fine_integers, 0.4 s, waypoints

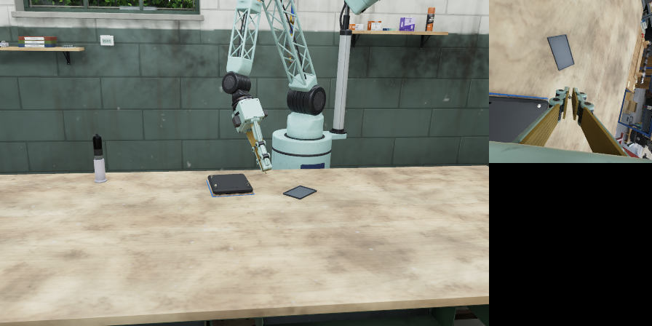R 469 -371 116, 59 15 -79, 80 0 59, 8. Base. Camera 1873 -915 580, -91 30 -29, 31 95 2
46945,-37137,11582,18550,19513,7731,831,0,0,0

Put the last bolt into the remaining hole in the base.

40283,-39440,10755,21620,17983,1609,720,3,1,2
